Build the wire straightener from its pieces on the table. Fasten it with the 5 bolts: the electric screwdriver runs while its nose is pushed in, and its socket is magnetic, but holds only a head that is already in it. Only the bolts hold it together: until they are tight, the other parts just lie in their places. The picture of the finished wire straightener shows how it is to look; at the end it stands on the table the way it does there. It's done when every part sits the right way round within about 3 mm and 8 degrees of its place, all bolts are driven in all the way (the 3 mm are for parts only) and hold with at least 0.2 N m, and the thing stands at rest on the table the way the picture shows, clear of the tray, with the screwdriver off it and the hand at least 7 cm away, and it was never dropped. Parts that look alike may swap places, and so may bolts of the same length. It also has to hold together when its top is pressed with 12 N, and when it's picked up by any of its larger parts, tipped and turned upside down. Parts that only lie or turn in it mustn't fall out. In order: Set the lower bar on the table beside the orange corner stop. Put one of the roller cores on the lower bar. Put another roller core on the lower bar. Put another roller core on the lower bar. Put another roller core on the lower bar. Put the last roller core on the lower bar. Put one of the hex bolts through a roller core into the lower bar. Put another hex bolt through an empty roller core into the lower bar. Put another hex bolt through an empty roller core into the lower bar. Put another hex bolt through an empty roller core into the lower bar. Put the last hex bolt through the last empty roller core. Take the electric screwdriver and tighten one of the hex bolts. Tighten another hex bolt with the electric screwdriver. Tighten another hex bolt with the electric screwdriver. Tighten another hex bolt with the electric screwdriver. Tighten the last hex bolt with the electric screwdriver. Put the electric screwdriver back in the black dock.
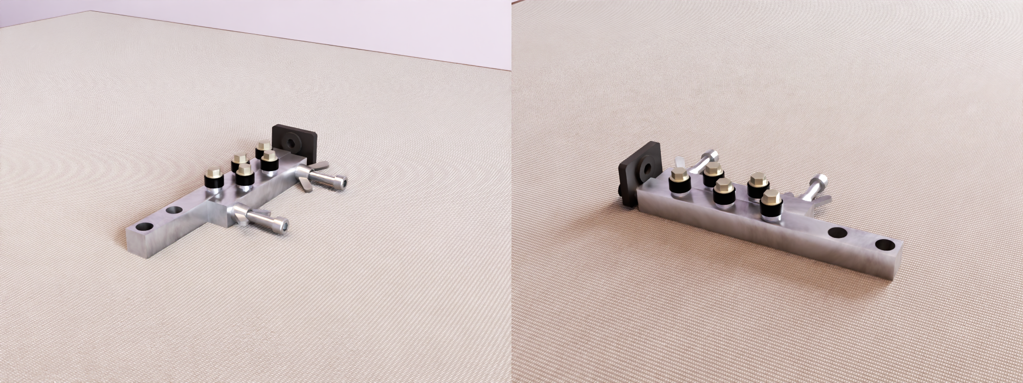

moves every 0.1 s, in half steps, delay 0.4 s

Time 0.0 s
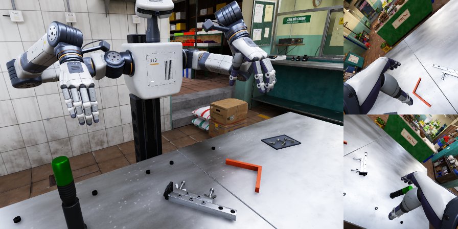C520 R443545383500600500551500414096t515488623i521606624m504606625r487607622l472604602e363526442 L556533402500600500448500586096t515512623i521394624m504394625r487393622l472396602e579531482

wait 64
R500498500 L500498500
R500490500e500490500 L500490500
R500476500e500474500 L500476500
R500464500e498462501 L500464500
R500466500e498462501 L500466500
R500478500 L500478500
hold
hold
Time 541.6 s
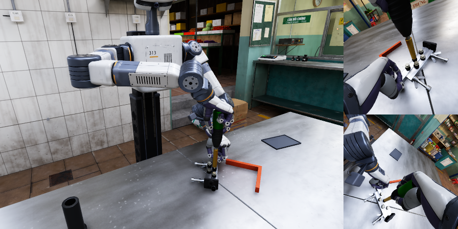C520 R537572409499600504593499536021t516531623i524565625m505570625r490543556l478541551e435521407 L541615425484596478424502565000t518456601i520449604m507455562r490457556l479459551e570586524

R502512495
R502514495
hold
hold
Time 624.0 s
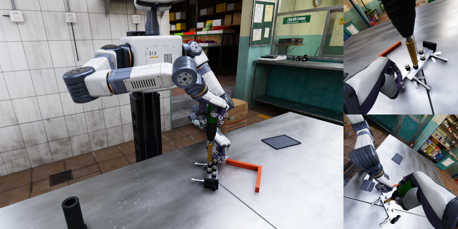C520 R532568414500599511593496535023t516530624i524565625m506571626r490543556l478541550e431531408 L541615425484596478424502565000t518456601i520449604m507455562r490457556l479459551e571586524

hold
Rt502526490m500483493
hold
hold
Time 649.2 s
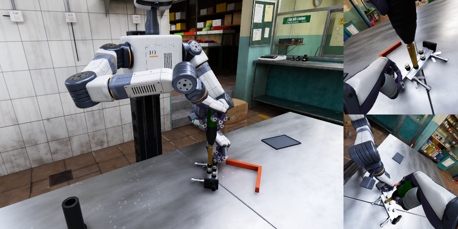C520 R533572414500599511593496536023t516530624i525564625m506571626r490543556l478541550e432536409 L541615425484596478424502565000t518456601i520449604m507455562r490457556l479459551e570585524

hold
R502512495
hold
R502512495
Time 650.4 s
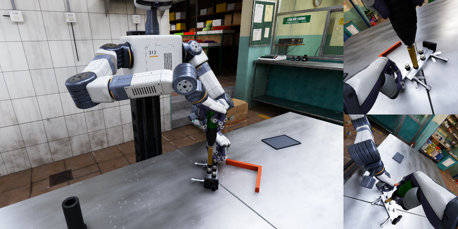C520 R533573414500599511593496536023t516530624i524565625m506571626r490543556l478541550e432536409 L541615425484596478424502565000t518456601i520449604m507455562r490457556l479459551e570585524

hold
Rt508528489m499480493
Rt510528489e499514503
Rm499481493
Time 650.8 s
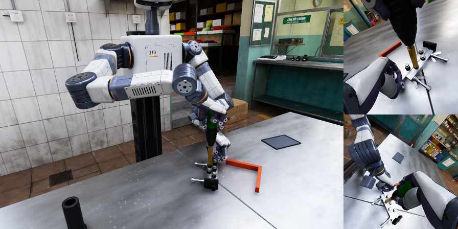C520 R532573414500599511593496536021t511531623i524563625m507571626r490543556l478541550e432536409 L541615425484596478424502565000t518455601i520449604m507455562r490457556l479459551e570585524

Rt506527489
R503512494
Rm499483494
hold
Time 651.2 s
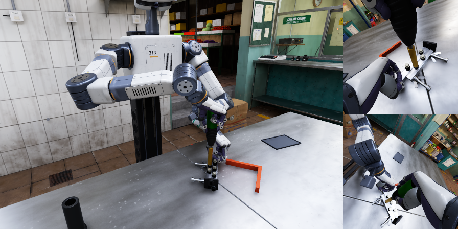C520 R533573414500599511593496536022t516530623i524564625m507570626r490543556l478541550e432538410 L541615425484596478424502565000t518455601i520449604m507455562r490457556l479459551e570586524

Rt502527489
R502512495i498489497m500483494
R502514495
Rt501527489
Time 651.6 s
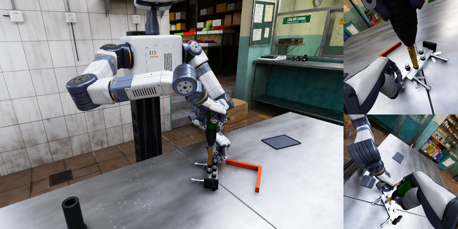C520 R533574414500599511593496536022t518531623i524565625m506570626r490543556l478541550e432538410 L541615425484596478424502565000t518455601i520449604m507455562r490457556l479459551e570586524

hold
hold
Rt500527489
hold
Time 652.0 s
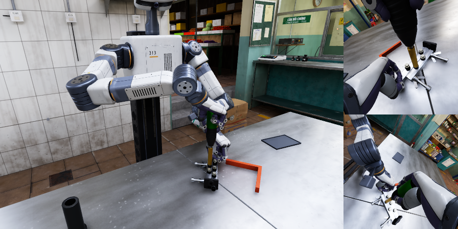C520 R533574414500599511593496536022t518531623i524565625m506570626r490543556l478541550e432538410 L541615425484596478424502565000t518455601i520449604m507455562r490457556l479459551e570586524

hold
R502506495t500526490
R502496495
R502488495
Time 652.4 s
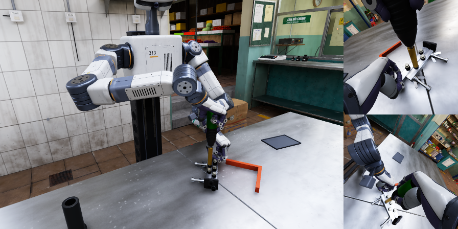C520 R533574414500599511593496536022t518531623i524565625m506570626r490543556l478541550e432538410 L541615425484596478424502565000t518455601i520449604m507455562r490457556l479459551e570586524

R502480495i499490497
R508474493502500499500t500526490m500483494
R518476492508502498500t500525490m500484494
R527488492510502497500t500524491i498491498
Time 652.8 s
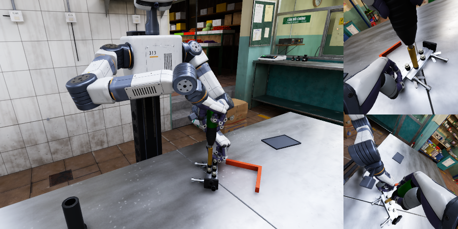C520 R532573414500599511593496536022t517531623i524565626m506570626r490543556l478541550e432537409 L541615425484596478424502565000t518456601i520449604m507455562r490457556l479459551e570586524

R533498493510500497500i498492498
R527502494t500523491
R516502496t500523492m500485495
R504500495502502499500t500522492i498493498
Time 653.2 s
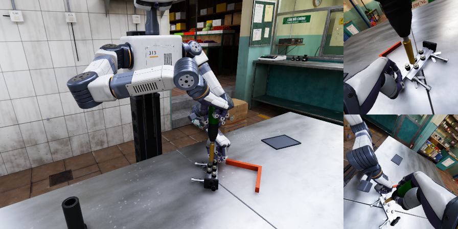C520 R535568413501599515593493535022t517531623i525564625m506570626r490543556l478541550e435536409 L541615425484596478424502565000t518456601i520449604m507455562r490457556l479459551e570586524

hold
hold
Rt501521493i499493498m499486495
hold
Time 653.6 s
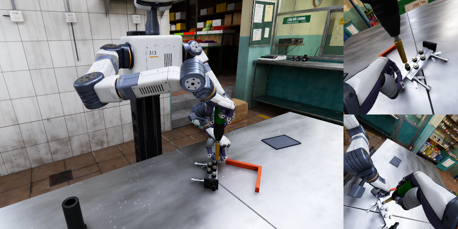C520 R539568413502598518593492535022t516530624i524564626m506570626r490543556l478541550e438536410 L541615425484596478424502565000t518456601i520449604m507455562r490457556l479459551e570586524

hold
hold
hold
Rt501521492
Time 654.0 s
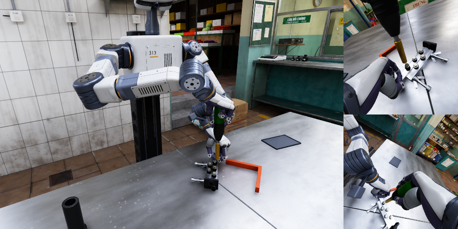C520 R539568413502598518593491534022t516530624i524564626m505570626r490543556l478541550e438537410 L541615425484596478424502565000t518456601i520449604m507455562r490457556l479459551e570586524

hold
Rt501522492
Rt501523492m500485495
Ri499492498
hold
Rt501522492i498493498
Rt501521492m501486495
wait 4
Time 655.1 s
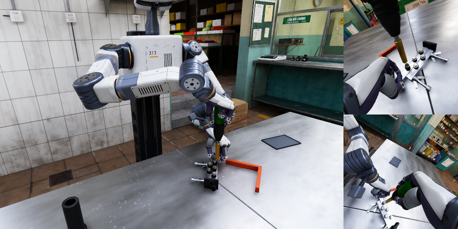C520 R539568413502598518593491534022t516530624i524564626m505570626r490543556l478541550e438537410 L541615425484596478424502565000t518456601i520449604m507455562r490457556l479459551e570586524

hold
hold
hold
hold
Ri499494498
hold
hold
Rt501522492i499493498
hold
hold
hold
Rm500485494
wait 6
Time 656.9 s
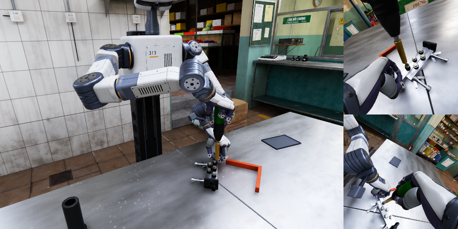C520 R539568413502598518593491534022t516530624i525564626m506570626r490543556l478541550e438537410 L541615425484596478424502565000t518456601i520449604m507455562r490457556l479459551e570586524

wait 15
Rt502522492m499485494
hold
hold
Rt501523492
hold
hold
hold
Rt500522492
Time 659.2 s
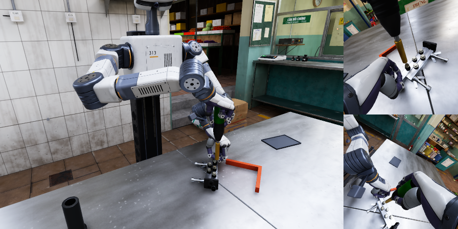C520 R539568413502598518593491534022t517531624i524564626m505570626r490543556l478541550e438537410 L541615425484596478424502565000t518456601i520449604m507455562r490457556l479459551e570586524

hold
R498502496498500501500
R487502498493498504500
R479500500490498503500
R479500503490500503500
R485504502492500502500
R493508499495500503500t499522492
R498510496
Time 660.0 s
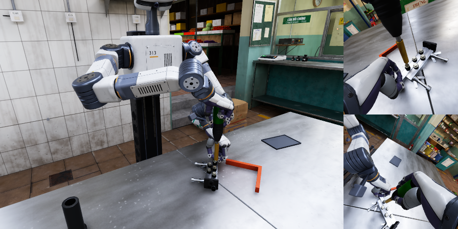C520 R536568413501599515593494535022t517531624i524564626m505570626r490543556l478541550e435536409 L541615425484596478424502565000t518456601i520449604m507455562r490457556l479459551e570586524

hold
hold
hold
hold
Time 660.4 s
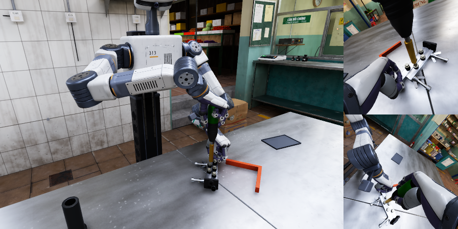C520 R533569414499600510593497535022t517531624i524564626m505570626r490543556l478541550e433535409 L541615425484596478424502565000t518456601i520449604m507455562r490457556l479459551e570586524

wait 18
Rt499522492
hold
hold
hold
hold
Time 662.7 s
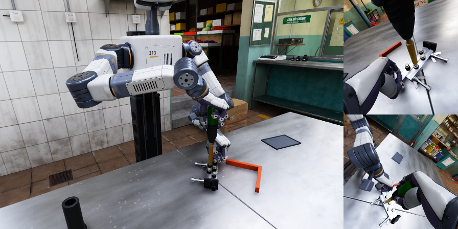C520 R533570414499600510593497535022t517531624i524564626m505570626r490543556l478541550e433535409 L541615425484596478424502565000t518456601i520449604m507455562r490457556l479459551e570586524

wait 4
R502502499
R501502502
R500504500
hold
hold
hold
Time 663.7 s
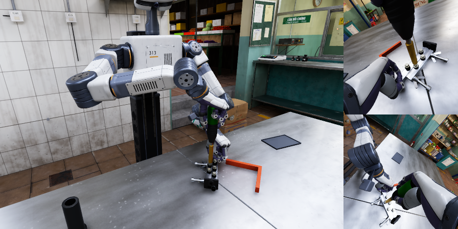C520 R533570414499600510593497536022t516531624i524564625m505570626r490543556l478541550e432535409 L541615425484596478424502565000t518456601i520449604m507455562r490457556l479459551e570586524

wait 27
R503502496
R501504497
R501506497
R503506496
R503506496i498493498
R503506496
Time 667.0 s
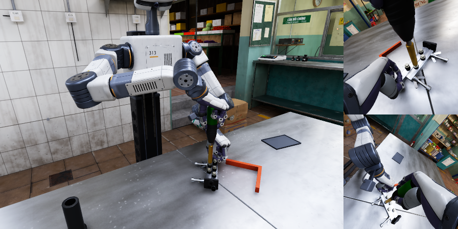C520 R533570415499600510593497535022t516531624i524564625m505570626r490543556l478541550e432536409 L541615425484596478424502565000t518456601i520449604m507455562r490457556l479459551e570586524

hold
R502504495t500523491
R502504495
R503506496i499492498
